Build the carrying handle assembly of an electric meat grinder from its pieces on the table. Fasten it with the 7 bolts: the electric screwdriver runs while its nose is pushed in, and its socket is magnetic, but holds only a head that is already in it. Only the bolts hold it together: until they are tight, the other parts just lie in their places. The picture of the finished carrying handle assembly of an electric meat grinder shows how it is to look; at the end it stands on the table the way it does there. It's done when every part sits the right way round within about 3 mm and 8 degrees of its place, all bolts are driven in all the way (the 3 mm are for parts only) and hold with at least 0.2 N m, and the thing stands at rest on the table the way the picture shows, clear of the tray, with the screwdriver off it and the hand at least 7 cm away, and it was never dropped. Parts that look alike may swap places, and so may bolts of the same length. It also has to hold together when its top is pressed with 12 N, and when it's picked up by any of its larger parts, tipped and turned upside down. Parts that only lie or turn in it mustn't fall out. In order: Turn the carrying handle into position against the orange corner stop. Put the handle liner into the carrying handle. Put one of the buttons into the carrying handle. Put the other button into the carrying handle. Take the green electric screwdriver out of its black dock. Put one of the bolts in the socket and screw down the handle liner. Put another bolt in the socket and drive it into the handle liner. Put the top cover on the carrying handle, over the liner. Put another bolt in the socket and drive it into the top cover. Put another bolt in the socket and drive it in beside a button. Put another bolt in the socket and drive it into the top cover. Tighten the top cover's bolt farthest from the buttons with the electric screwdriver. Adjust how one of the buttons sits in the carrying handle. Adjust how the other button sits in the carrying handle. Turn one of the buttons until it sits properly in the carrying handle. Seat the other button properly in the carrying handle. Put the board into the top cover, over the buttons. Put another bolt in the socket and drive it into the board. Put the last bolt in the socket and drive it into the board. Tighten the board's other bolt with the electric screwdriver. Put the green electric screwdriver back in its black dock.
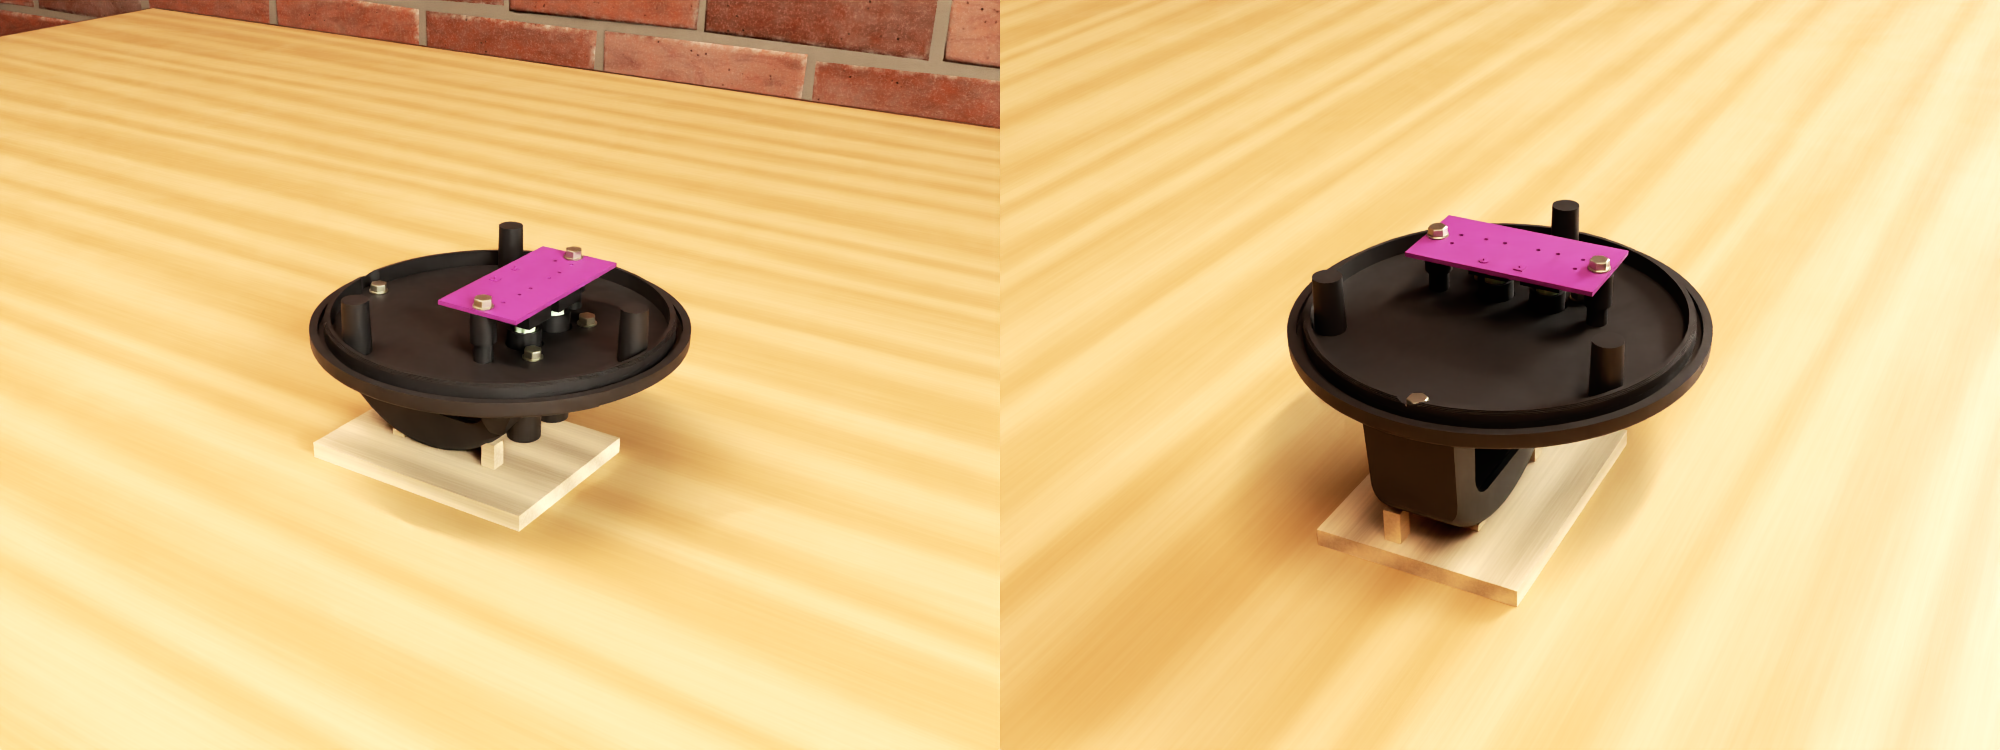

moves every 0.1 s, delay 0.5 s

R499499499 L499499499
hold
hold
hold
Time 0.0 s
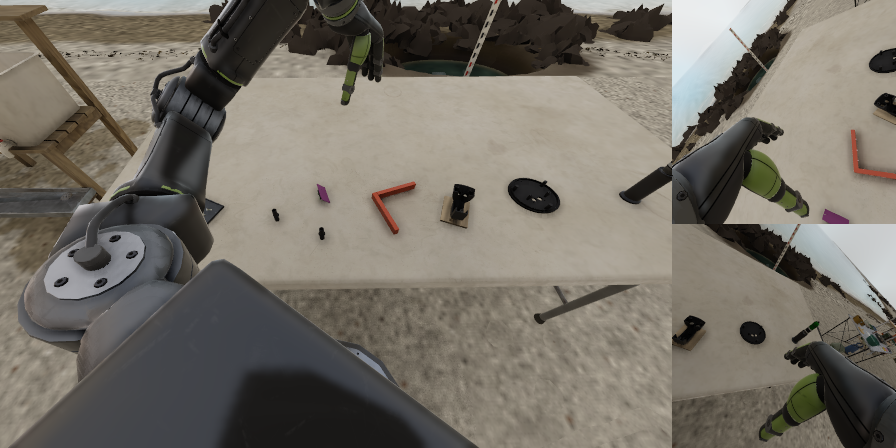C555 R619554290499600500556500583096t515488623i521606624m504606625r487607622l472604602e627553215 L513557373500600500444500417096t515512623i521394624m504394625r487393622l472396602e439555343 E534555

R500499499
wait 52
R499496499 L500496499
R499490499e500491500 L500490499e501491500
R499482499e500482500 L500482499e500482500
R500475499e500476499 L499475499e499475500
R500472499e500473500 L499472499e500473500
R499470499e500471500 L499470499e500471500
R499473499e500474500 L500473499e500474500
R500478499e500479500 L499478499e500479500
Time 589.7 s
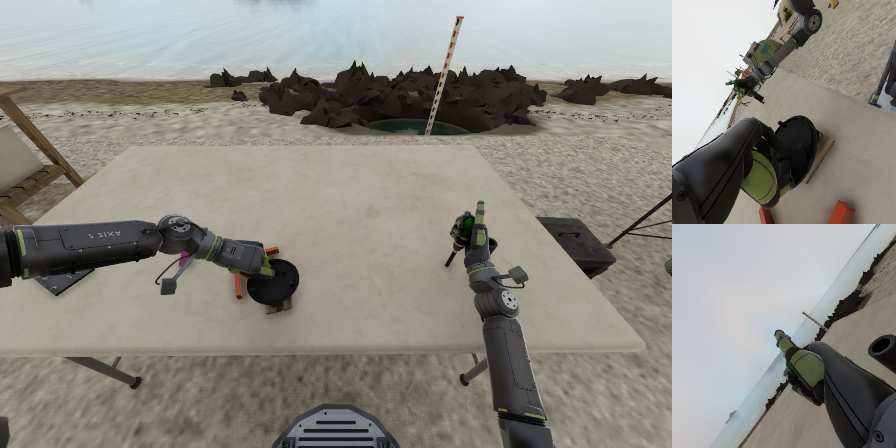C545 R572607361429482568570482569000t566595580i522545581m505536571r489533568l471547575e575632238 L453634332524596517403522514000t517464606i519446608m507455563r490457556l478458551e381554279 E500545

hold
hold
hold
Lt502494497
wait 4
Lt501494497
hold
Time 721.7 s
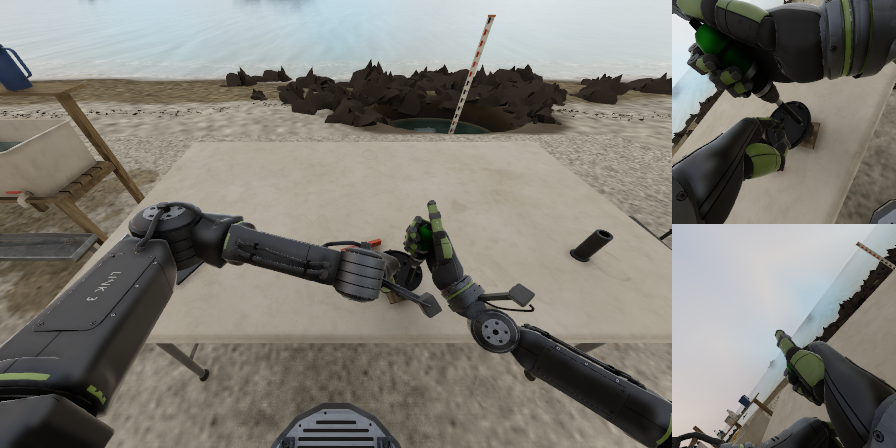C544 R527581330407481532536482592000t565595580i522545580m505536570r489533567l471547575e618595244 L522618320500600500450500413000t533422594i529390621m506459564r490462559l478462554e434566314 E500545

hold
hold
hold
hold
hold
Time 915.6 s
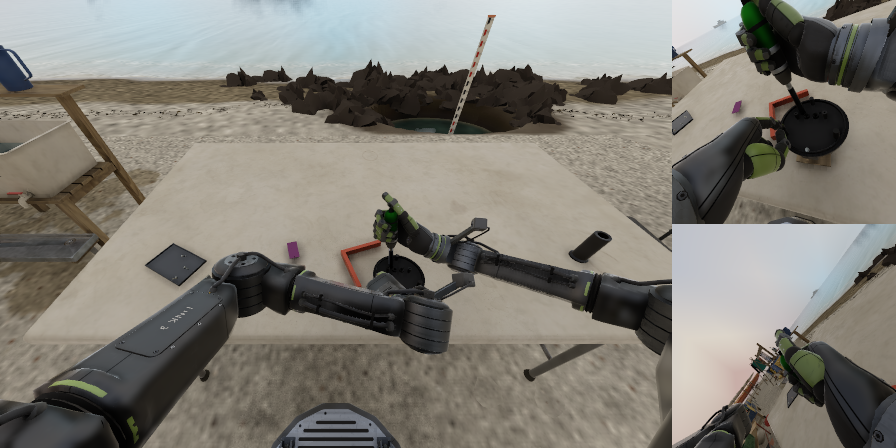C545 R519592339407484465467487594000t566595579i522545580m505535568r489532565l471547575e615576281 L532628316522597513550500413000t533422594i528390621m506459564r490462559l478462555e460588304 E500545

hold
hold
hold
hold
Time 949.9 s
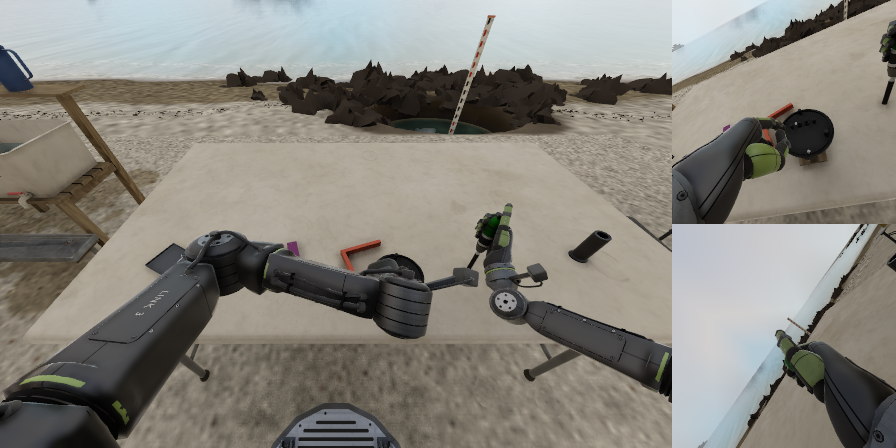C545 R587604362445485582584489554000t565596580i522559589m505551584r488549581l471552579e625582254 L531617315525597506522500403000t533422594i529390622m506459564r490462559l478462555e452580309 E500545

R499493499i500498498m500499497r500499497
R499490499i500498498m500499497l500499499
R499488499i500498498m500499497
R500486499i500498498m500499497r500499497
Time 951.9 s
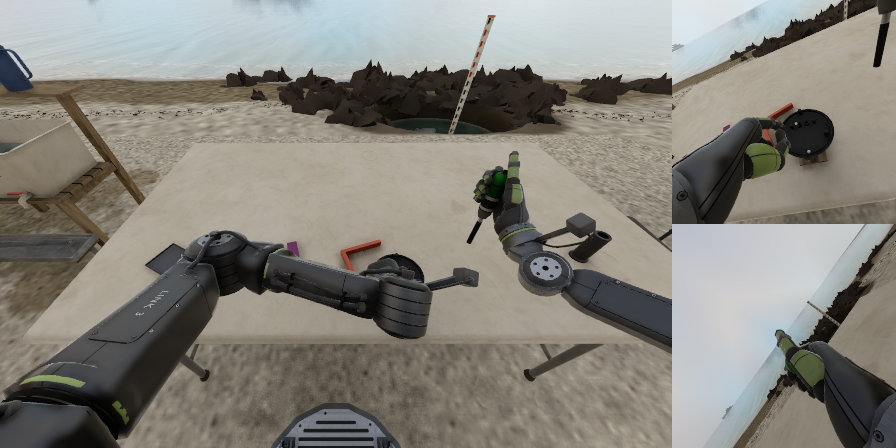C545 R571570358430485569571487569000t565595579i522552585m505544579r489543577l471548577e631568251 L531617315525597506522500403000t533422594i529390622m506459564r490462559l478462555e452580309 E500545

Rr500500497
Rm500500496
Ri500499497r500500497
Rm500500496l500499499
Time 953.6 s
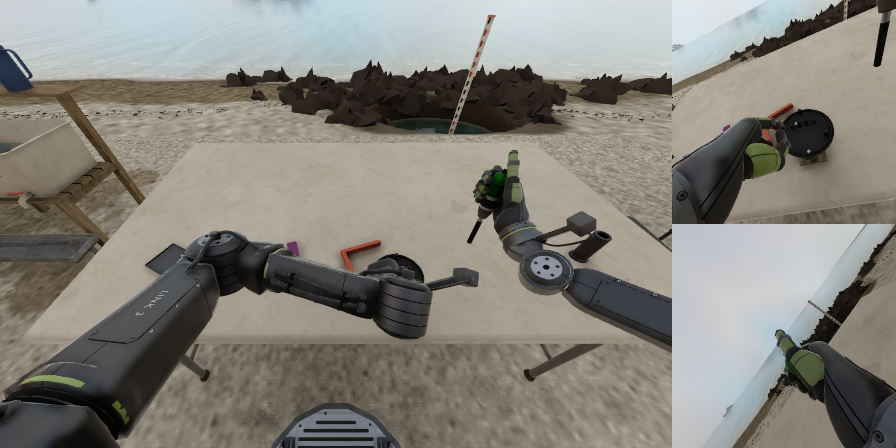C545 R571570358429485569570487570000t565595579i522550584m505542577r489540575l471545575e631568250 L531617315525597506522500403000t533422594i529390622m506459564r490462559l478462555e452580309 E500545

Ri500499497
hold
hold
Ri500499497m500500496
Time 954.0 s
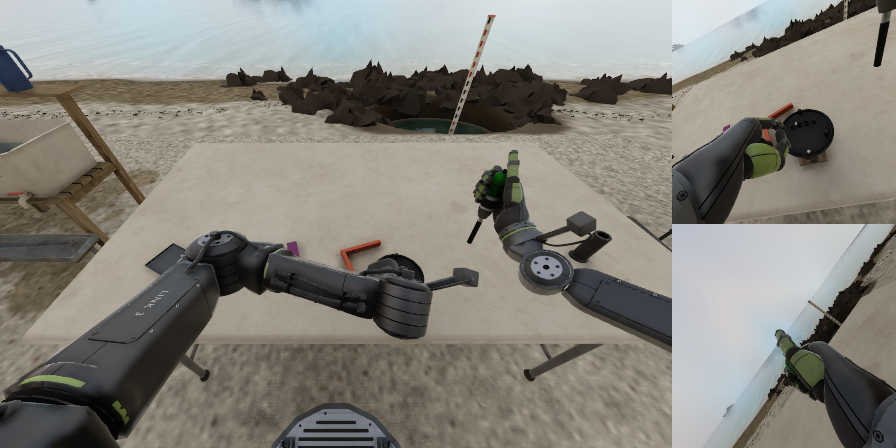C545 R571570358429485569570487570000t565595579i522549584m505541577r489540574l471545575e631568250 L531617315525597506522500403000t533422594i529390622m506459564r490462559l478462555e452580309 E500545

hold
hold
Rl500499499
Ri500499497m500500496
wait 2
Rr499500496l501499498
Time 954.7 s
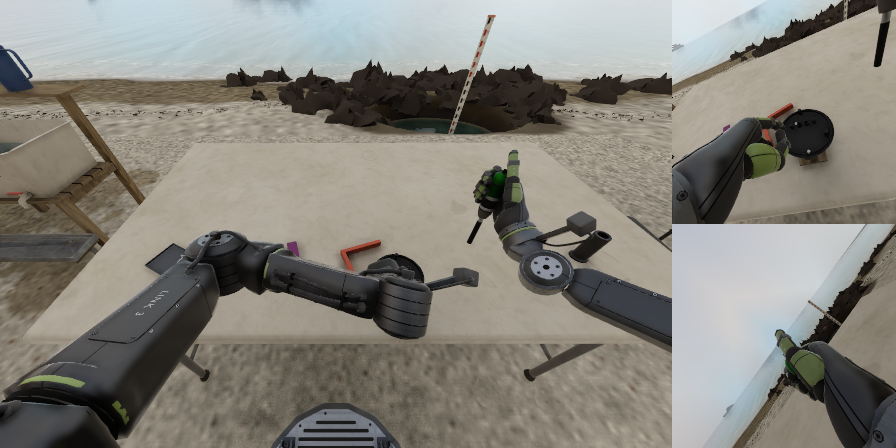C545 R571570358429485569570487570000t565595579i522549583m506541576r489540574l471544574e631568250 L531617315525597506522500403000t533422594i529390622m506459564r490462559l478462555e452580309 E500545

hold
Ri500499497m500500496
hold
hold
Ri500499497m500500495
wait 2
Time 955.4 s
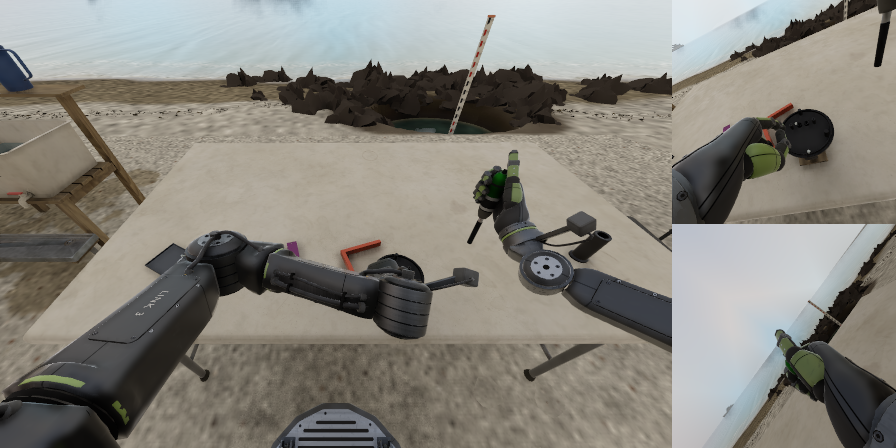C545 R571570358429485569570487570000t565595579i522548583m506540576r488539574l472544574e631568250 L531617315525597506522500403000t533422594i529390622m506459564r490462559l478462555e452580309 E500545

hold
Ri500499497
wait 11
Ri500499498
Rm499500497
hold
Rr500501497
Rl500500499
Ri500500498m500501497
hold
R498498499
R493499498500498500500 L499498499
R486500496500494500500i500499498 L499496499500501501500
R475502492500489500500e499500503 L500496500500502502500e503493502
R466504489500484500500 L501498500499503503500e505489503
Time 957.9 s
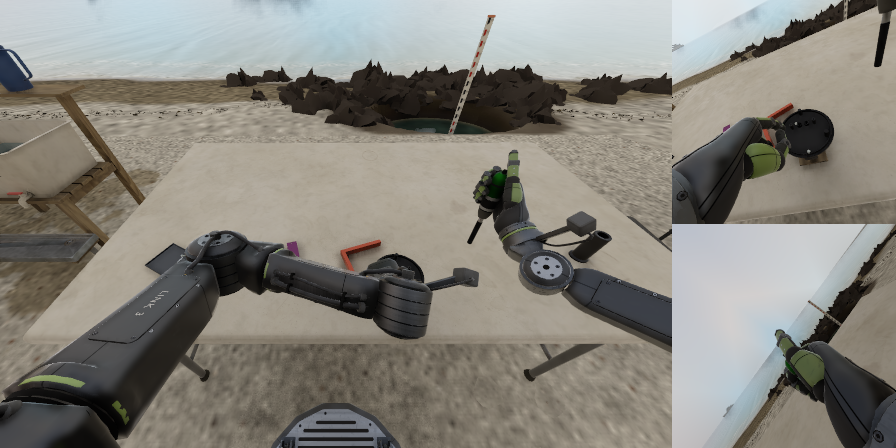C545 R571570358429485569570487570000t565595579i522548583m505540576r489539574l472544574e631568250 L531617315525597506522500403000t533422594i529390622m506459564r490462559l478462555e452580309 E500545

R459504488500480499500 L503499500499505505500
R456505488500479499500 L504501500499506507500
R455504488501479500500 L504503501499508509500
R453504487500479500500 L505505501499509510500
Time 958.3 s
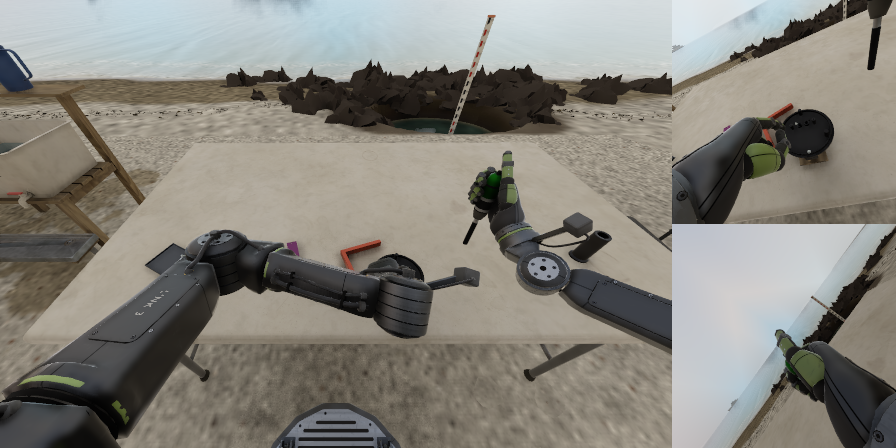C545 R565571356423484562564488576000t565595579i522548583m505540576r489539574l472544574e630568251 L531616315524597506521501402000t533422594i529390622m506459564r490462559l478462555e452579309 E500545

R452504487500479500500r500500497e490513520 L505507502499508509500
R453505487500479500500 L504508501499507508500
R458506489500481500500 L503508500500505506500
R466506491500485500500 L502507500500503504500
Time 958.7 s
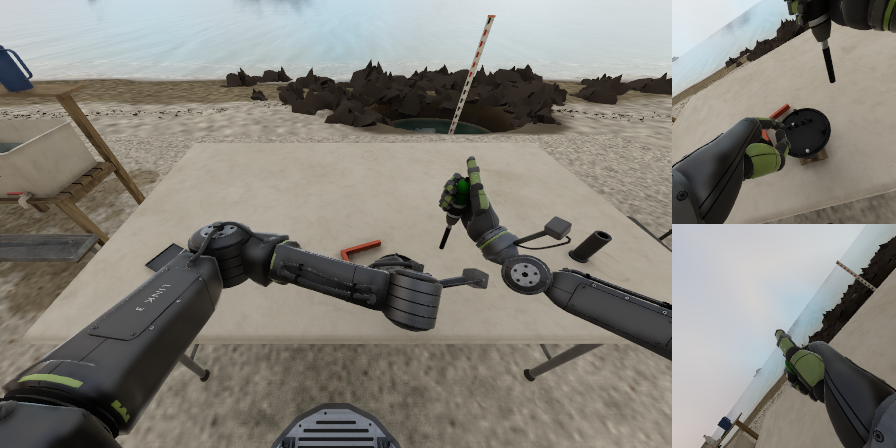C545 R546573350408484537539487591000t565595579i522548583m505540576r489539574l472544574e628574256 L533617315514599502512500401000t533422594i529390622m506459564r490462559l478462555e455575310 E500545

R479508494501491499500 L501506499
R491509496501496499500 L500505499500501500500
R496508497500498499500 L500503499
R498505499 L499502498
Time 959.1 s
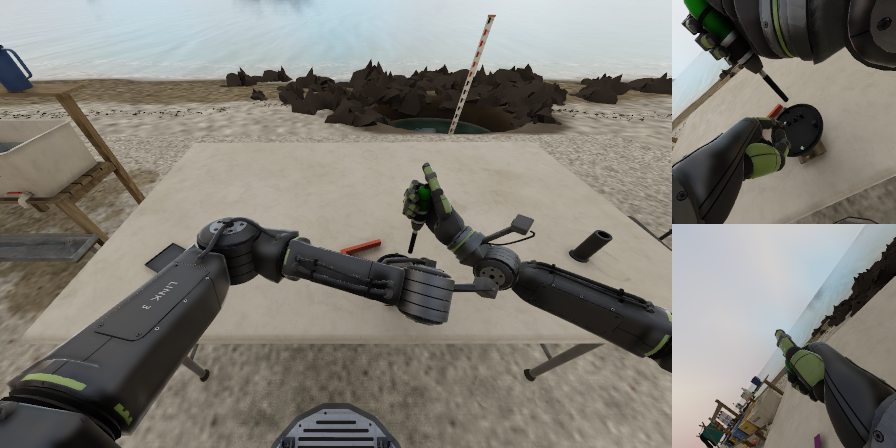C544 R525574346402482508511487599000t565595579i522548583m505540576r489538574l472544574e620577266 L532619318502600500501500400000t533422594i529390622m506459564r490462559l478462555e457571312 E500545

hold
L499499499
hold
hold
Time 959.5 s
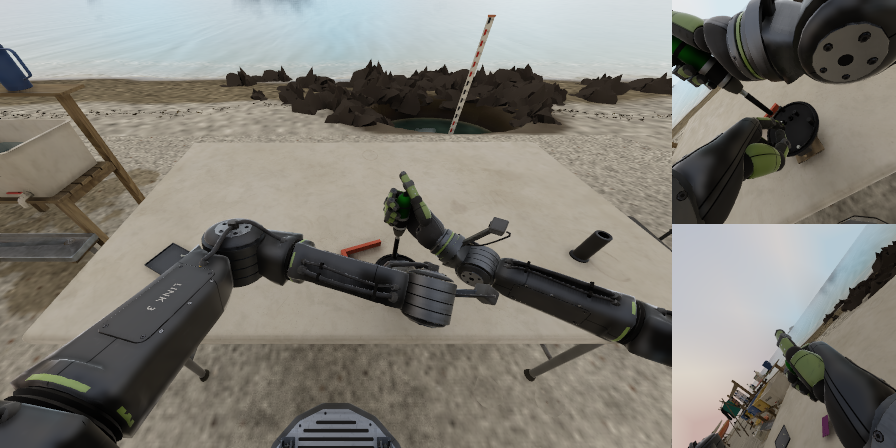C544 R519578344402482500502487599000t565595579i522548583m505540576r489538574l472544574e618578270 L533621318500600500499500400000t533422594i529390622m506459564r490462559l478462555e458572311 E500545

hold
hold
hold
hold
hold
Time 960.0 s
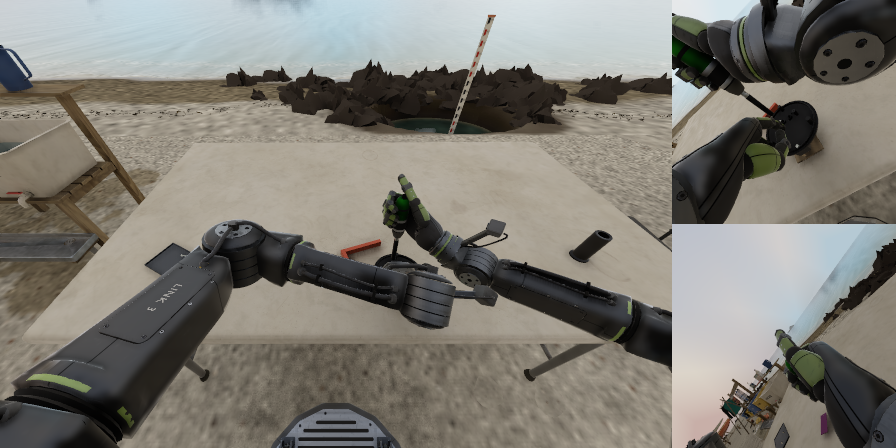C544 R519579344402483499502487599000t565595579i522548583m505540576r489538574l472544574e618578271 L533622317500600500499500400000t533422594i529390622m506459564r490462559l478462555e457573311 E500545

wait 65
R499499498
R498500498501500500500 L493499499e496496501
R497501498 L486498499
R497504498501500499500 L480498500
R498508499 L477499500
R498507499 L478499500
R498506499 L480501500
R499504499 L487503500
R499502499 L494506499
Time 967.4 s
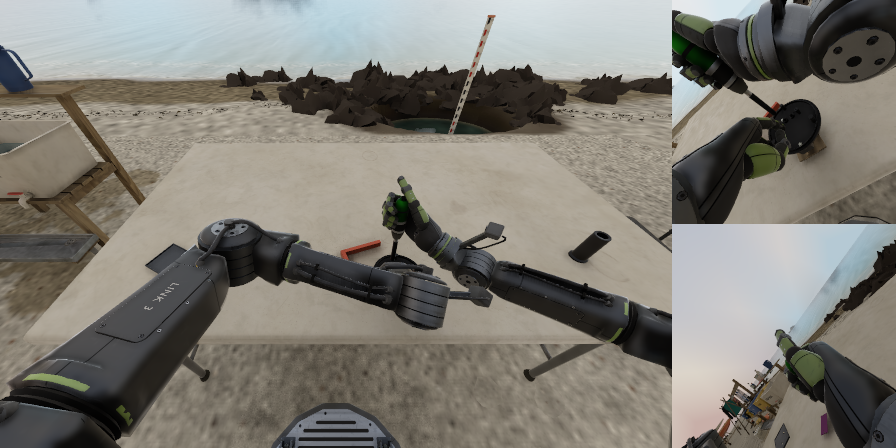C545 R521582343402482499501486599000t565595579i522548583m505540576r489538574l472544574e620581270 L531624316500600500500500400000t533422594i529390622m506459564r490462559l478462555e455574310 E500545

R499501499 L498506499
R499501499 L500505499
L500503499
hold
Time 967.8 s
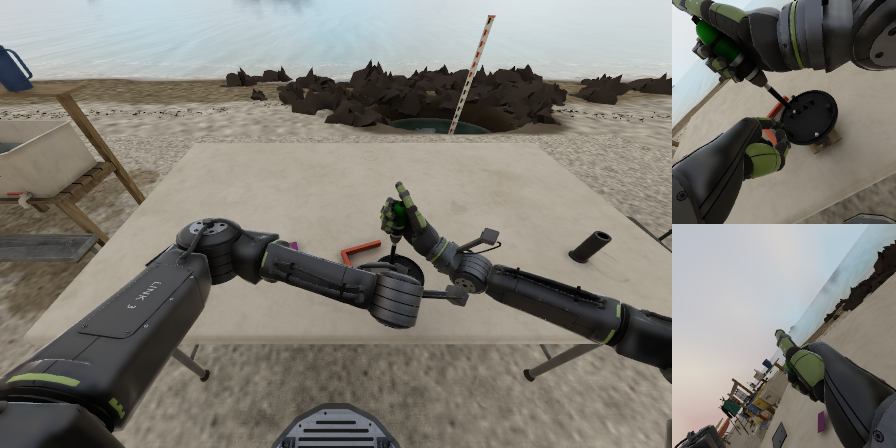C545 R521586343401483499501486599000t565595579i522548583m505540576r489538574l472544574e619582270 L523625316500600500500500400000t533422594i529390622m506459564r490462559l478462555e448575311 E500545

hold
hold
hold
hold
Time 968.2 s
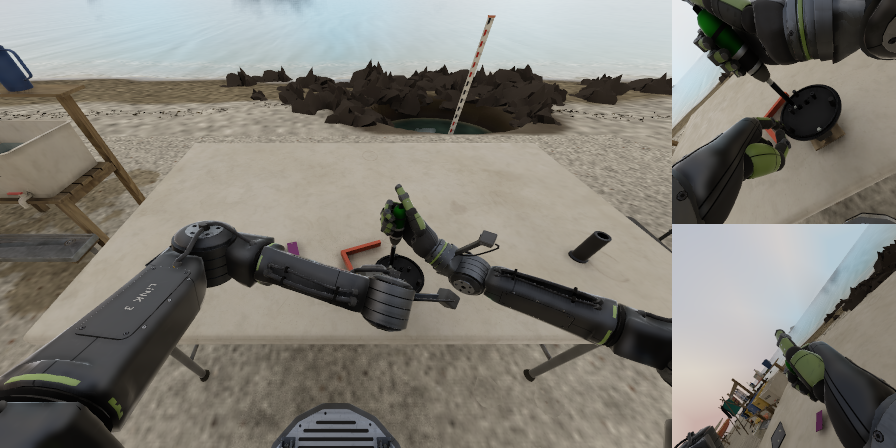C545 R521587343402483499501486599000t565595579i522548583m505540576r489538574l472544574e619582270 L522627316500600500500500400000t533422594i529390622m506459564r490462559l478462555e447576310 E500545

hold
hold
hold
R499499499
R499500499
R499501499
R499501499
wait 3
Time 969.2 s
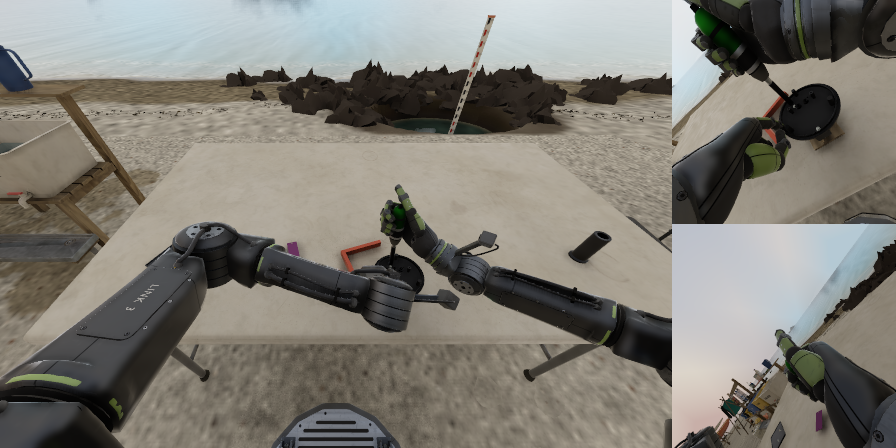C545 R521587343401483499501486599000t565595579i522548583m505540576r489538574l472544574e619582270 L522627316500600500500500400000t533422594i529390622m506459564r490462559l478462555e447576310 E500545

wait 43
R499499498i500500499m500501500r500501500
hold
R499500499i500499498m500500496r500501497
R499501499
R499501499
R499500499m500501497
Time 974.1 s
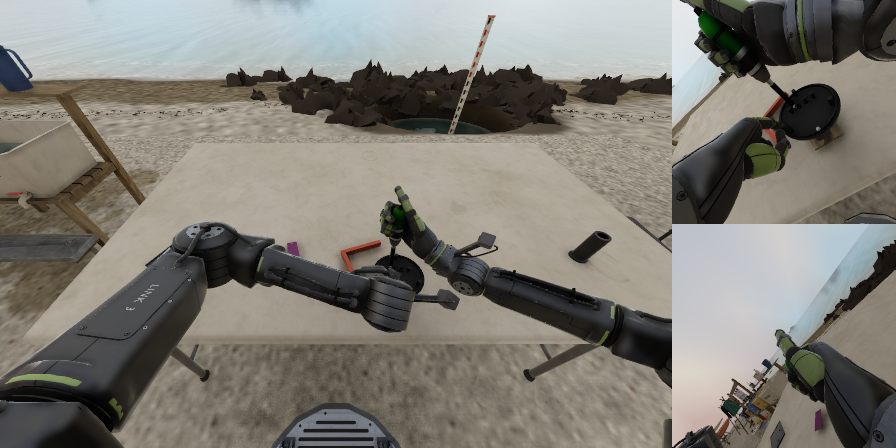C545 R521588343401483499501486599000t565595579i522548583m505540576r489538574l472544574e619583270 L522627316500600500500500400000t533422594i529390622m506459564r490462559l478462555e447576310 E500545

R499500499
hold
hold
hold
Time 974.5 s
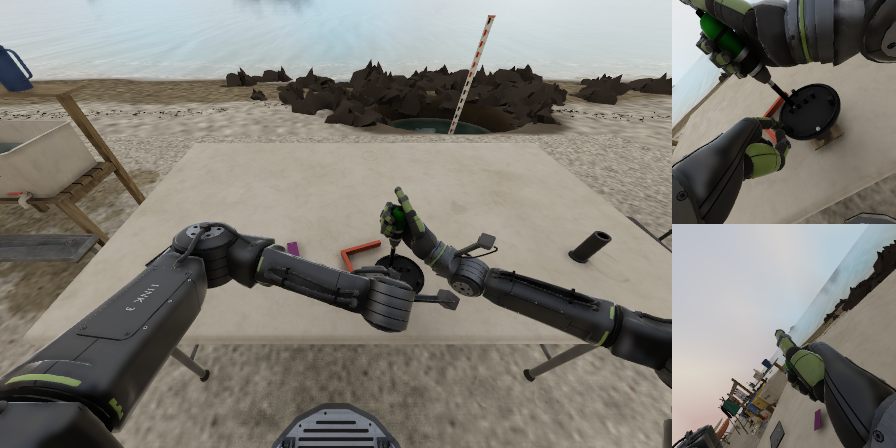C545 R521589343401483499501486599000t565595579i522548583m505539575r489539574l472544574e619583270 L522627316500600500500500400000t533422594i529390622m506459564r490462559l478462555e447576310 E500545

hold
hold
hold
hold
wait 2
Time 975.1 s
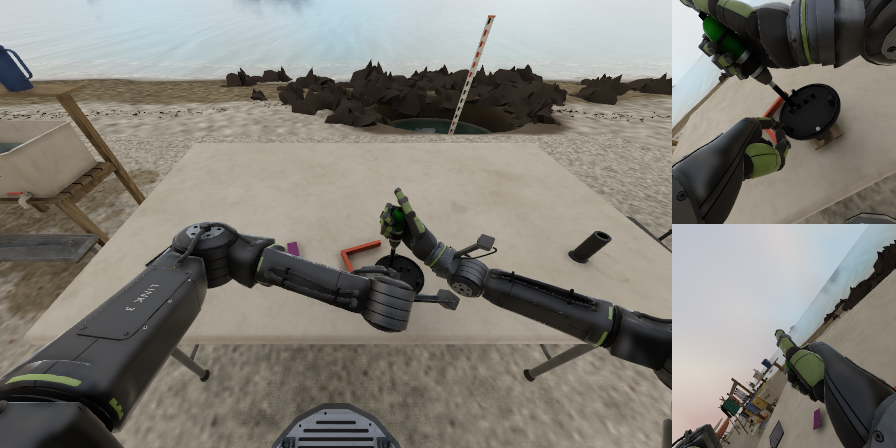C545 R521589343401483499501486599000t566595579i522548583m505539575r489539574l472544574e619583270 L522627316500600500500500400000t533422594i529390622m506459564r490462559l478462555e447576310 E500545

Ri500500498m500501500r500501499
R498499499m500501497r500500497
R498500499
hold
R498501499
R498502499
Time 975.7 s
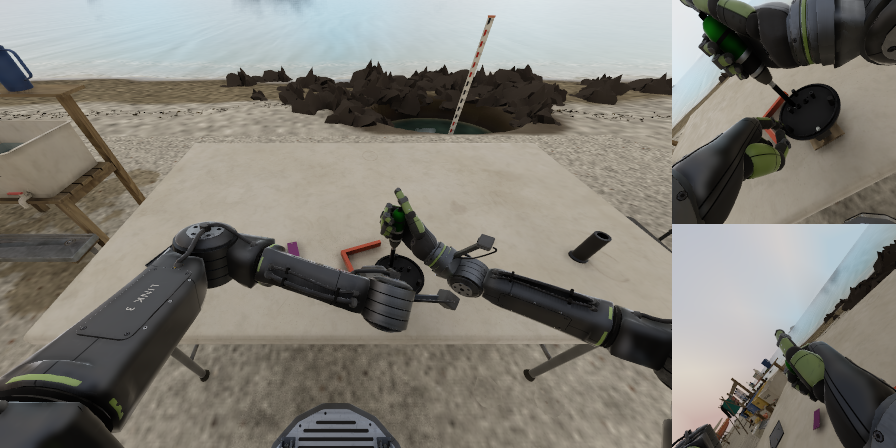C545 R521589343401483499501486599000t566595579i522548583m505540576r489539574l472544574e619583270 L522627316500600500500500400000t533422594i529390622m506459564r490462559l478462555e447576310 E500545

hold
R499502499i500499498
R499502499
hold
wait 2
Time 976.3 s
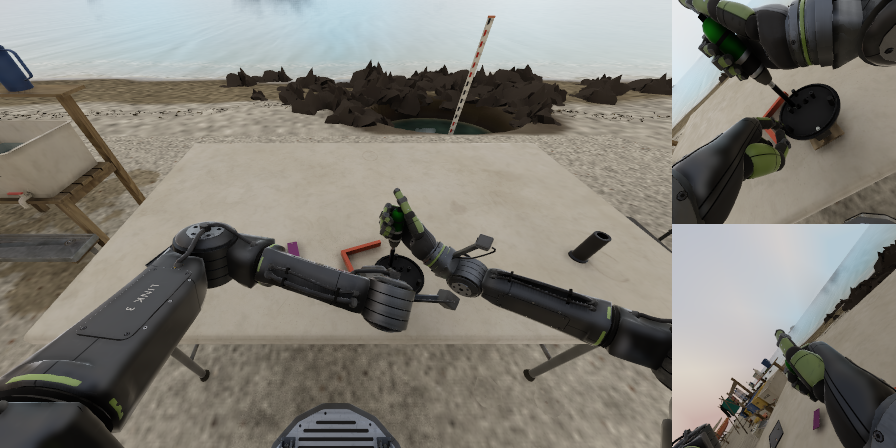C545 R521590343401484499501485599000t566595579i522548583m505539576r489538574l472544574e619583270 L522627316500600500500500400000t533422594i529390622m506459564r490462559l478462555e448576310 E500545

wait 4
R499502498
hold
hold
R499503499
R500503499
R500503499
R499503499
R499503499
hold
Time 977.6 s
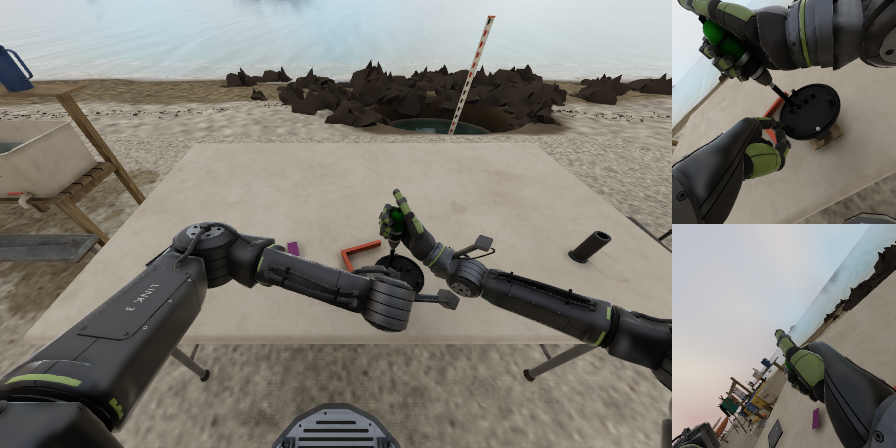C545 R520590343401484499501485599000t566595579i522548583m505539576r489538574l472544574e619583270 L522627317500600500500500400000t533422594i529390622m506459564r490462559l478462555e448576310 E500545

R500503499m500501497
Rm500501497r500501497l500500499
Li503502500
hold
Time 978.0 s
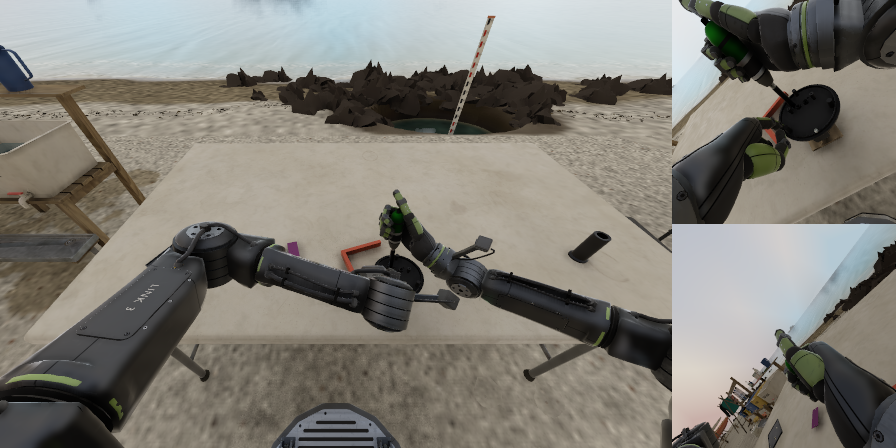C545 R520591343401484499501485599000t566595579i522548583m505539575r489538574l472543574e619583270 L522627317500600500500500400000t533422594i529390621m506459564r490462559l478462555e448576310 E500545

Li503503501
hold
Li503503501
hold
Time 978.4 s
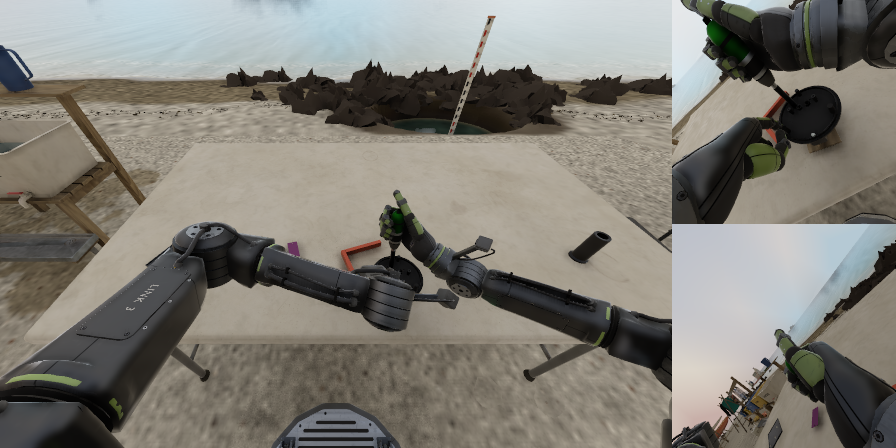C545 R521591343401484498501485599000t566595579i522548583m505539575r489537573l472543574e619583270 L522627317500600500500500400000t533422594i527389621m506459564r490462559l478462555e448577310 E500545

hold
hold
Li503503501
hold
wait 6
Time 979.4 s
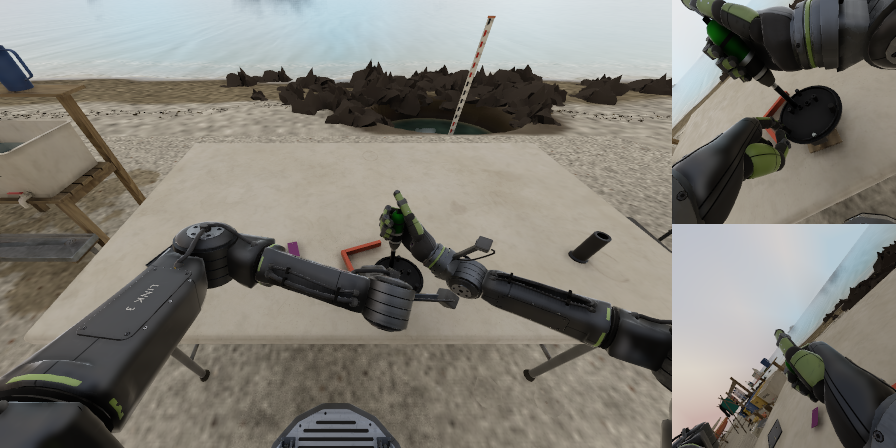C545 R521591343401484499501486599000t566595579i522548583m505539575r489537573l472543574e619583270 L522627317500600500501500400000t533422594i529390621m506459564r490462559l478462555e448577310 E500545

hold
hold
hold
Li503502501
hold
hold
hold
hold
Li502503501
hold
hold
Ri500499498
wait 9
Li501503500
hold
hold
Li502503501
Li502504501
L500496498
R500501499 L500492498
R500499500 L505490498e505492503
R500498500 L513491499i501503501
R501499500 L521495499
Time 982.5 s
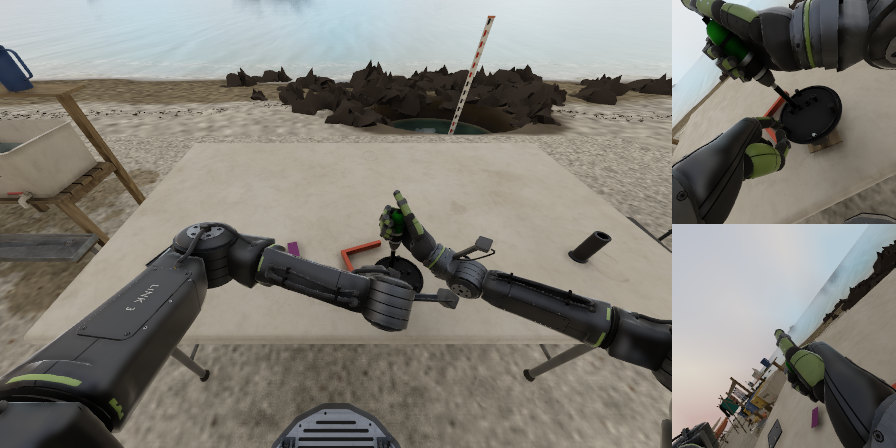C545 R521591343401484499501486599000t566595579i522548583m505538575r489537573l472543574e619583270 L522628317500600500501500400000t533422594i529391621m506459564r490462559l478462555e448577310 E500545

L526498498i499498500
L523502497i499496499
R499500499 L513506498i499496499
L504509499e504512495
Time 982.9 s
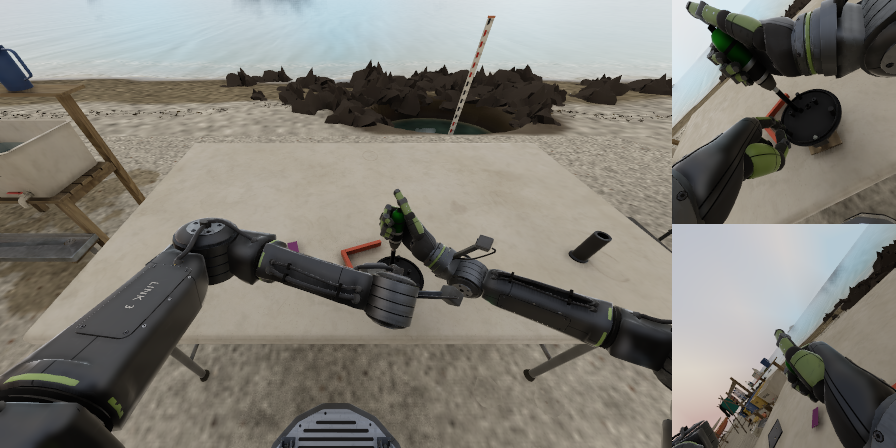C545 R521590343401484499501486599000t566595579i522548583m505538575r489537573l472543574e619583270 L525624316500600500500500400000t533422594i530394622m506459564r490462559l478462555e451574311 E500545

L500510499
L499510498e499513496
L499508498
R500498499 L499505498
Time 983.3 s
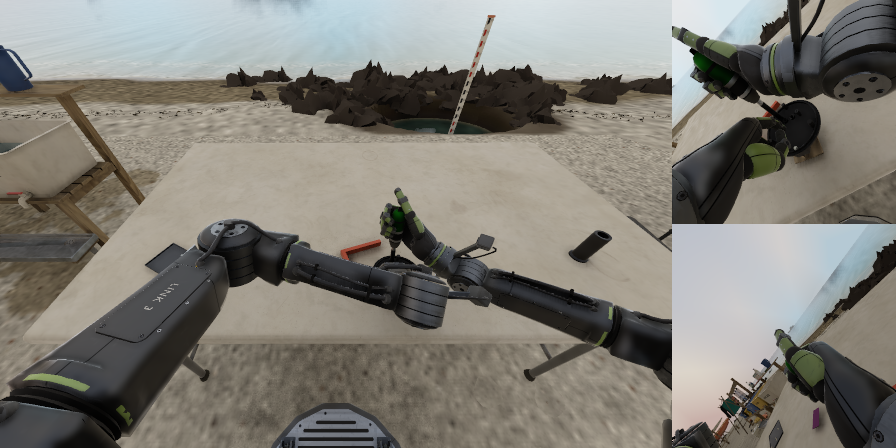C544 R519588344401483499502486599000t566595579i522548583m505538575r489537573l472543574e616581271 L532623317500600500499500400000t533422594i529391621m506459564r490462559l478462555e457573311 E500545

R500495499
R499491500 L499503499i500501501
R498486499
R500483498501501499500
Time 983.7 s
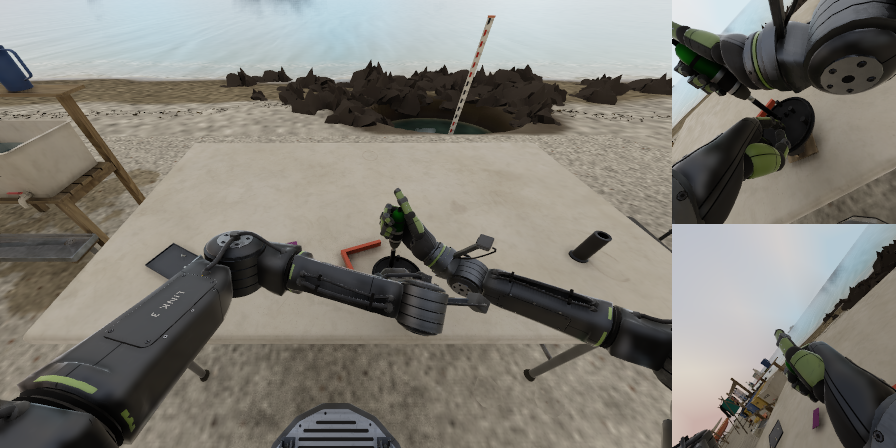C545 R521590343401483499501486599000t566595579i522548583m505538575r489537573l472543574e619583270 L534629316500600500500500400000t533422594i529390621m506459564r490462559l478462555e459580308 E500545

R503480498501502500500 L498502499i500502501
R512477499501506500500 L498497500
R526476499502512501500e513492478 L498489501
R537476498503516501500 L495478501
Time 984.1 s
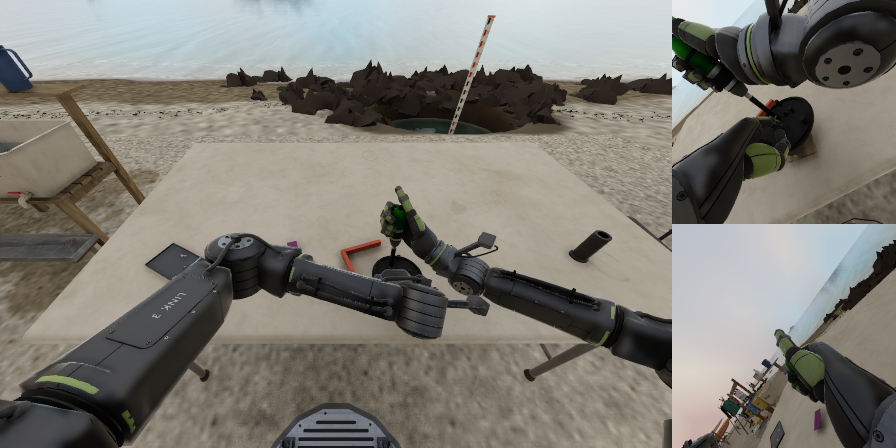C544 R519585344401483499502486599000t566595579i522547583m505538574r489537573l472543574e617581271 L532628317501600501499501400000t533422594i529389621m506459564r490462559l478462555e457578310 E500545

R540476497503518501500 L489468500e492480508
R534479497502516501500 L484469499i500499499
R523485498502512500500 L481478499
R511492499501507500500 L484489499
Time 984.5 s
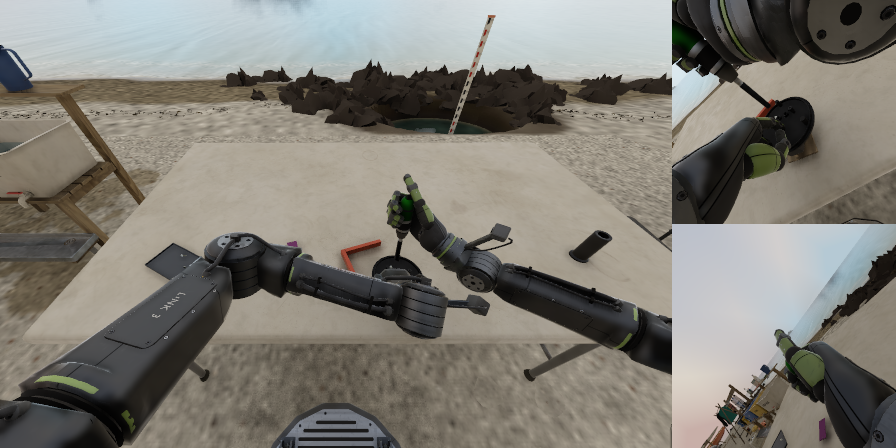C544 R525576345402482509512484598000t566595579i522547583m505538574r489537573l472543574e621578265 L532626317500600500499500400000t533422594i529391622m506459564r490462559l478462555e457578310 E500545

R503496500
hold
L500499499
hold
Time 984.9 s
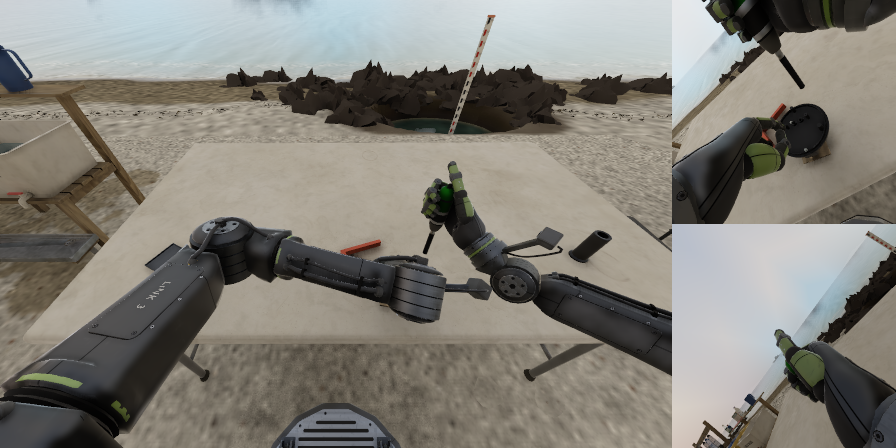C544 R540568345407480530533481592000t566595579i522547583m505538574r489537573l472543574e626572255 L526615317500600500499500400000t533422594i529390621m506459564r490462559l478462555e451571313 E500545

hold
hold
hold
hold
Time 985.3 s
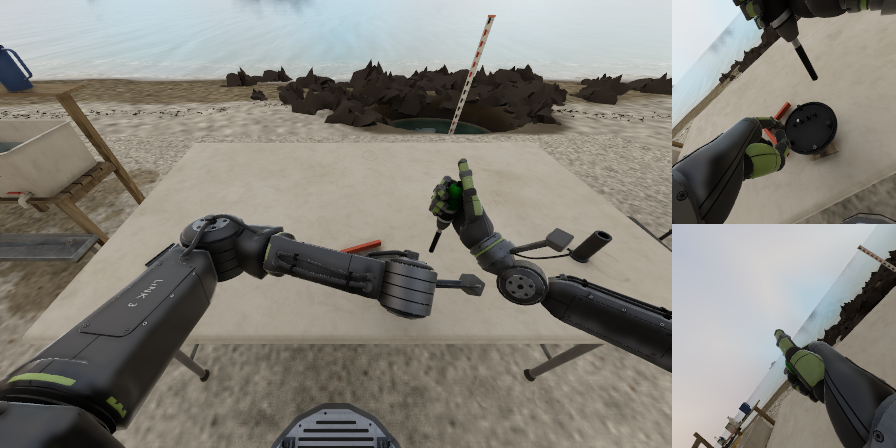C544 R541568345407480532536481592000t566595579i522547583m505538574r489537573l472543574e626572254 L524614317500600500499500400000t533422594i529390621m506459564r490462559l478462555e450571313 E500545

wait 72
Lt500503505i499500501
Lt498521520i495501502m500500502r500500501
Lt492547530i491503502m500499505r500499503l501500501
Lt488570525i490505502m501498507r500498506l501499503
Lt486566511i492504501m501499506r500498506l501499504
Lt488547499m500498505l501500502
Ll500500501
